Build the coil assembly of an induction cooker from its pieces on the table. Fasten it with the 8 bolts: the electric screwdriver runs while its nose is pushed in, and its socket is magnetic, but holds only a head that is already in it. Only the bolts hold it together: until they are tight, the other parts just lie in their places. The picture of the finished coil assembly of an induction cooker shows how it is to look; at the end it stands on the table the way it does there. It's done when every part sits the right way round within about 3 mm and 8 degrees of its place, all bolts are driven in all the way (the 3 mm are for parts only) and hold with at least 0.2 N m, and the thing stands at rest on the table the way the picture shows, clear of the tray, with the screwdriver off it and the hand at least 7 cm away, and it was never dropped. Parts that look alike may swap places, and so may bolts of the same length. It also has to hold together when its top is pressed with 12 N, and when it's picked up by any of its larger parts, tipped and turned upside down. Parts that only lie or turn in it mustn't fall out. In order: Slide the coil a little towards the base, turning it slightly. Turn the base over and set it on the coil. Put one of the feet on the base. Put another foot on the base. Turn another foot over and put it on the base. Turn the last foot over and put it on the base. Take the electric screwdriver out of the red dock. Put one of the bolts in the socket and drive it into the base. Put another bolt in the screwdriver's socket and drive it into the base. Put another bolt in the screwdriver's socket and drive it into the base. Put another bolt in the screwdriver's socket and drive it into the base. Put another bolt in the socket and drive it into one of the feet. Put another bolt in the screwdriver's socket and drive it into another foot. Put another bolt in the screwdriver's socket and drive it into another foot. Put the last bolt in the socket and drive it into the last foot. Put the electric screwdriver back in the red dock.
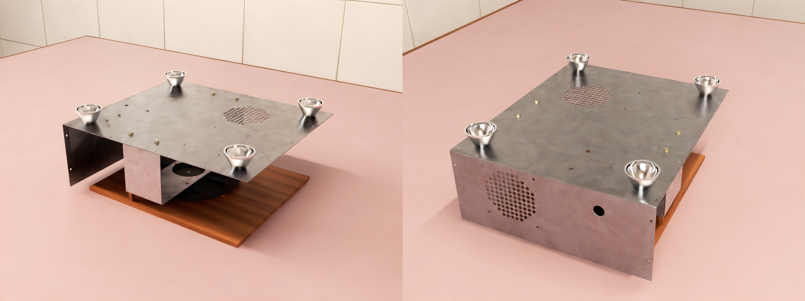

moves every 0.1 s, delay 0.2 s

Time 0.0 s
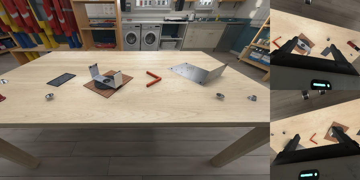C539 R507496323500600500400500499110e558475285 L430500322500600500400500499110e404472260 E500538

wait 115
E501500
E516501
E545502
E578504
E602505
E608505
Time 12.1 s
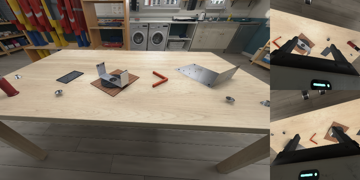C539 R516496321500600500400500510110e563475278 L440500329501600500400500510110e408472270 E506539

E594505
E563503
hold
hold
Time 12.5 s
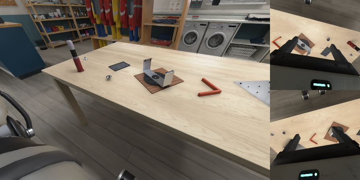C540 R552496306500600500414500551110e577474247 L486500345501600500414500551110e432471305 E531540

hold
hold
hold
hold
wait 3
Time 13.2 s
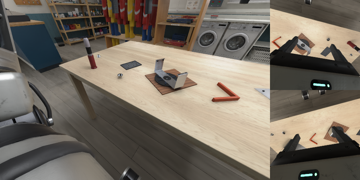C540 R557495301500600500418500557110e577474241 L494500346501600500418500557110e438471309 E535540

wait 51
E491500
E469500
E437500
E404500
E377500
E360500
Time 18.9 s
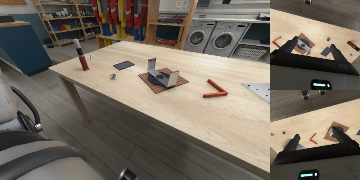C540 R549495308500600500412500548110e576474249 L482500345501600500412500548110e429471302 E529540

E355500
E362500
E382500
E412500
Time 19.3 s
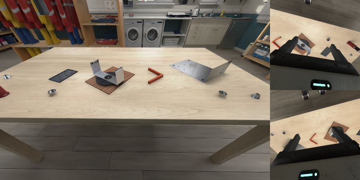C540 R501495323500600500400500493110e554474289 L424500318500600500400500493110e403471254 E496540

E447500
hold
hold
hold
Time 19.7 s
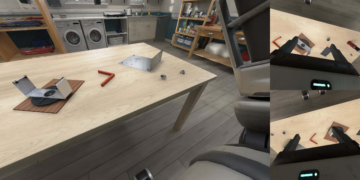C540 R462495316500600500413500451110e525474307 L395500279500600501413500451110e402471212 E471540

hold
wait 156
R500499500 L500499500
R500496500e500496500 L500496500
R500490500e500490500 L500490500e500490500
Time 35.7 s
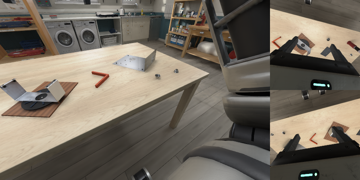C540 R459495315500600500414500449110e523474308 L393500275500600501414500449110e403471209 E469540

R500484500e500483500 L500484500e500483500
R500479500e500478501 L500479500e500478500
R500474500e501473501 L500474500e499473499
R500470500e501469501 L500470500e499469499
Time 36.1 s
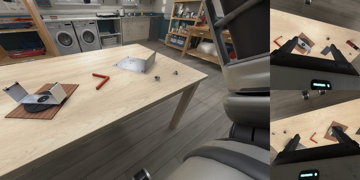C540 R459495315500600500414500449110e523475308 L393500275500600501414501449110e403472209 E469540

R500467500e501465502 L500467500e498465499
R499466500e502461505 L500466500e496461498
R499466500e503459508 L500466500e495457497
R499467500e503457512 L500467501e496452496
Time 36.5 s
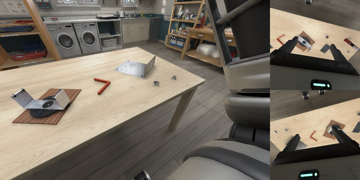C540 R460492315499600500414499449110e522474306 L393496275500600501414501449110e404472210 E469540

R499468500e503457516 L500469502e496449495
R499471500e504459520 L499473502e496448494
R499475500e504462522 L499477502e497449493
R498481501e503467524 L500482502e497453493
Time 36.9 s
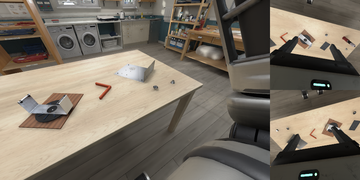C540 R460488315497600501414498448110e522472302 L393492275500600503414501449110e404472211 E469540

R498488501e503474523 L500488502e497460493
R499494501e503481520 Le497469494
R499498500e503488515 Le496480495
hold
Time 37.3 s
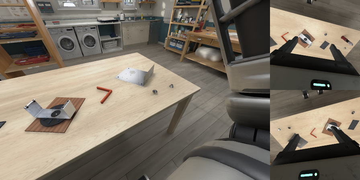C540 R460491315499600500414499448110e522473304 L393496275500600501414501449110e404472210 E469540

hold
L500499500
hold
hold
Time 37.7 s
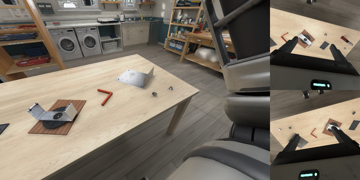C540 R459496315500600500414500449110e523474308 L393500275500600501414500448110e403471209 E469540

hold
L499500499
L497501499501501500500
L495501498503502500500
L493501496504502500500e499500489
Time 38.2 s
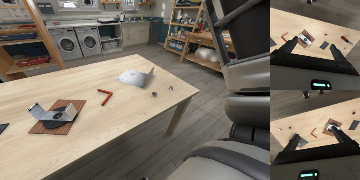C540 R459495315500600500414500449110e523474308 L393500275500600501414501449110e403471209 E469540

L492502495505503500500
L490503494506504500500e499501484
L488505493507505501500e499502481
L487506493508506501500e498504479
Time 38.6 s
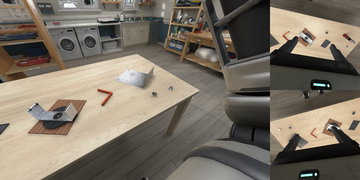C540 R459496315500600500414500449110e523474308 L390501274500600507412504453110e402472204 E469540

L486508493509507500500e497506477
L486509492510508500500e496508475
L486511492511509501500e496510473
L487513493512510502500e496513472
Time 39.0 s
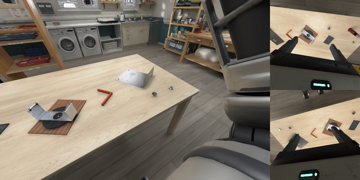C540 R459495315500600500414500449110e523474308 L384504271501598520408509462110e401474195 E469540

L489515494514511502500e495516471
L491517496515512501500e494519470
L494519498516513502500e494522472
L498520502517515503500e493526473
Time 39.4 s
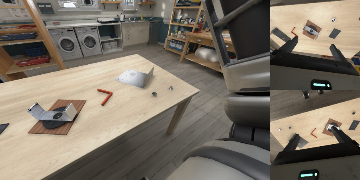C540 R459495315500600500414500449110e523474308 L379510268503592539403512479110e399480183 E469540

L503521505518516503500e492529475
L509521509520517503500e492532478
L515519514522517505500e491535481
L519515519523517507500e490537486
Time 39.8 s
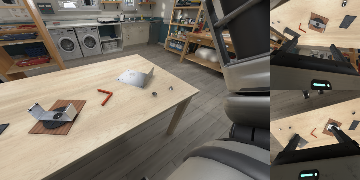C540 R459496315500600500414500449110e523474308 L379519269511579560401510505110e396491171 E469540

L521511523525517510500e489538491
L519506526527515514500
L514498530529512520500
L507488533532508527500e487536507
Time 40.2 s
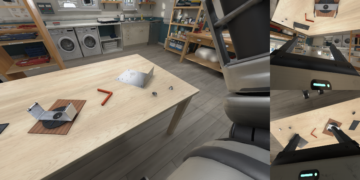C540 R459495315500600500414500449110e523474308 L387525278521555581405490531110e392506165 E469540

L499478533533503532500
L493469528531500533500
L492465522529498534500
L495462517529497534500e491517516
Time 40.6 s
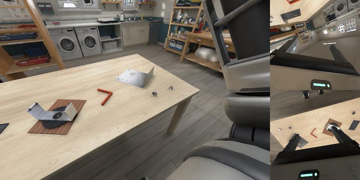C540 R459495315500600500414500449110e523474308 L389518292514520597424439523110e386522167 E469540

L502460513529497534500e492511516
Re500501500 L510460509528497534500e493508517
Re497506497 L520461504528499534500e492508518
L529463500529501535500
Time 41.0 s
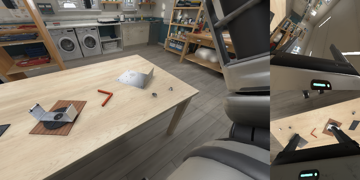C540 R459498315500600500414500448110e524475309 L388504299510482598466407486110e382533175 E469540

L539465496529502536500e492505522
L548473493529504536500
L553482489529505536500e494501522
L557492486528506537500
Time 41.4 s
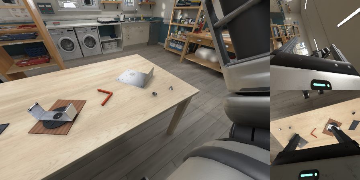C540 R459495315500600500414500449110e523474308 L403486298529452583515417446110e378534183 E469540

L560501484527507537500e495496522
L559512483526508537500
L555520483525509537500e497491521
L550530484524510537500
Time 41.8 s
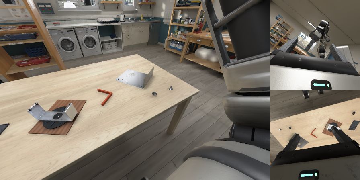C540 R459495315500600500414500449110e523474308 L428484292565449556543464417110e376534193 E469540

L543538485523511537500e498487520
Re498503498 L535545488521511536500
L527548489520511536500e500485516
L518551492518511535500
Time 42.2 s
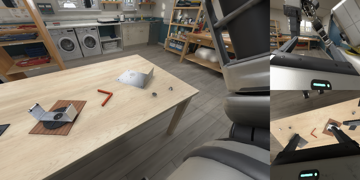C540 R459497315500600500414500448110e523475309 L449499285593478530534519408110e375531202 E469540

L510551494517511535500e502481513
Re500501500 L501552496515511534500
L492548498513511533500
L486545499512512532500e503482511
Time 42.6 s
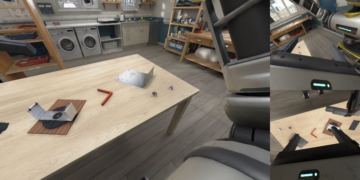C540 R459494315500600500414500449110e523474308 L456520282596524514499553415110e375523209 E469540

L480543501510511532500
L474537502508510531500e504483509
L471532503507510529500
L469527503505509527500e505483506
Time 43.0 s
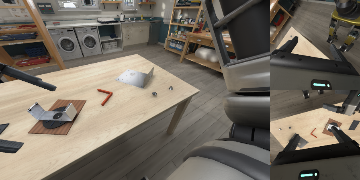C540 R459495315500600500414500448110e523474308 L449540282576565506458556429110e376517214 E469540

L468522503504508525500
L467516504503507524500e505485504
L467512504502506522500
L469508503502505520500
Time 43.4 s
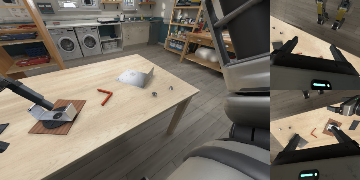C540 R459495315500600500414500449110e523474308 L435551283546589503430538440110e378510216 E469540

L472505502501505518500e504488502
L475503502501504516500
L478501502500503514500
L481500501500503511500
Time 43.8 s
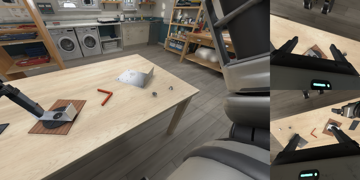C540 R459495315500600500414500448110e523474308 L422554284519598503417517447110e380505218 E469540

L485499501500502509500
L489499501500501507500e503494500
L493499501500501504500
L497499500500500502500
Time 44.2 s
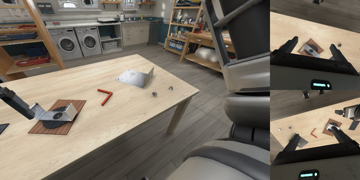C540 R459495315500600500414500449110e523474308 L414554285503600502413504450110e381503219 E469540

L499500500
hold
hold
hold
hold
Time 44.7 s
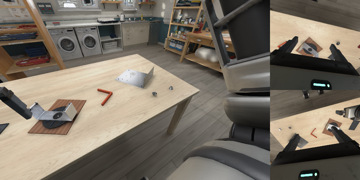C540 R459495315500600500414500449110e523474308 L413554285500600502413501450110e382501219 E469540

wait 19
B500500501
R498500500 L499500498 B500500507
R495500498500499500500 L497500495500499500500 B500500512
R494500497500498500500 L496500494500498500500 B500500511
R498500499 L498500498500499500500 B504500504
R504500502500501500500 L502500504500501500500 B516500500
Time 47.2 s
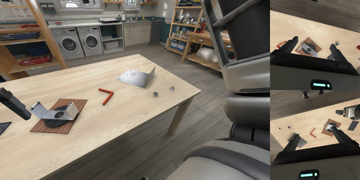C540 R458495314500600500415500448110e522474307 L412554284500600502414501450110e381501218 E469540

R505501505500502500500 L504500507500502500500 B531500499
R502502505 L501501506 B544500500
B553500501
B557500501
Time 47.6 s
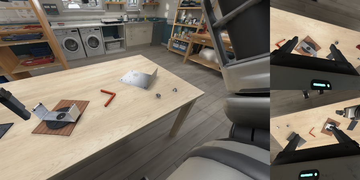C540 R459495315500600501414500448110e522474308 L412554285500600503413501450110e381501219 E469540

B556500500
B551500500
B542500500
R501499499 B529500500
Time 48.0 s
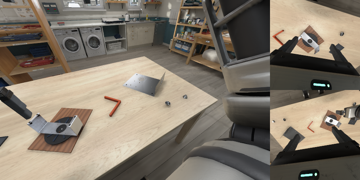C540 R459495315500600500414500448110e523474308 L413554285500600503413501450110e382501218 E469540

B514500500
L502499499 B507500497
R503499499500501500500 L503499501500501500500 B512500492
R504500503500502500500 L503500505500502500500 B518500488
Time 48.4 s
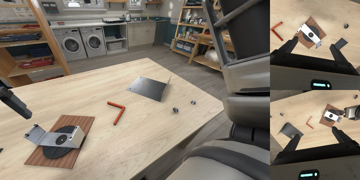C540 R459495315500600500414500448110e523474307 L413554285500600502413501450110e382501218 E469540

R503502506 L501502507 B515500491
R501500501 L500501501500500500500
R498498494500499500500 L499499494500499500500
R496499495500498500500 L498499493
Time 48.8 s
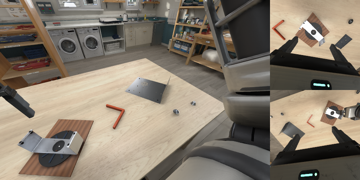C540 R461495315500600500413500450110e524474308 L414554286500600502412501452110e382501219 E469540

R496501500 L497500497500499500500
L499500500
hold
hold
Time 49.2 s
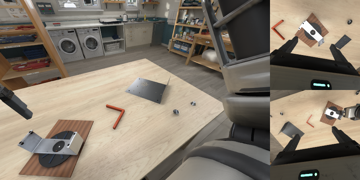C540 R459495315500600500414500449110e523474308 L413554285500600502413501451110e382501219 E469540

hold
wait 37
L499501500
L496504502500498500500
L491508504500494500500
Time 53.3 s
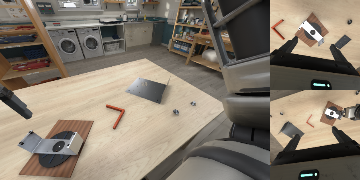C540 R459495315500600500414500449110e522474308 L413554285500600502413501451110e382501219 E469540

L483514508500488499500
L476520511499482498476
L469525514499475498500
L467528515499470498500
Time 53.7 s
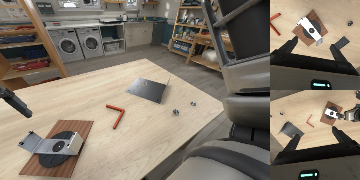C540 R459495315500600500414500449110e522474308 L407558288501600502420502439110e381503219 E469540

L467530514498467498500e499510509
L469531514498466498500
L473534513499469499500
L478538511499473499500
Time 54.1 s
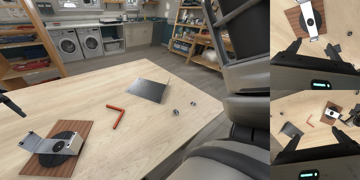C540 R459495315500600500414500449110e522474308 L393571294504600500456502410086e380508222 E469540

L486538507499479499500
L492536505499486500500
L496529503500493500500
L499522501500497500500
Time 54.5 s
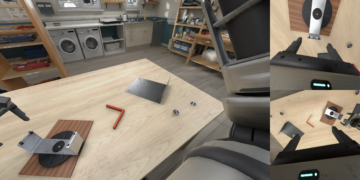C540 R459495315500600500414500449110e522474308 L385587298506600499492500400086e379515227 E469540

L500514500e500502502
L500508500
L500504500
hold
